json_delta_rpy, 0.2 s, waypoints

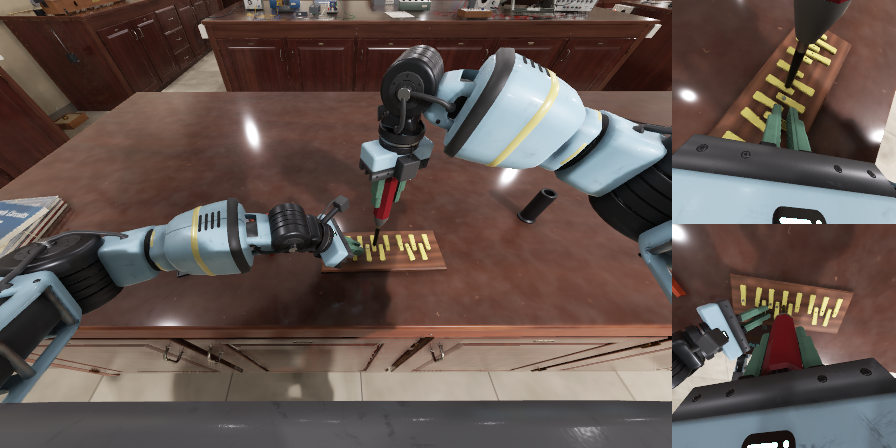R 541 -101 190, 0 1 -100, 38 -93 -1, 33. L 521 -52 39, 27 -66 -71, -93 -37 0, 9. Base. Head 0 50. Camera 204 0 510, 64 0 -77, 0 -100 0

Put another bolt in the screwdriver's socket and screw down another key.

{"right": {"position": {"x": 0.0, "y": 0.0, "z": -1.0}, "grip": 0.00}, "left": {"position": {"x": -0.2, "y": 0.1, "z": 0.1}}}
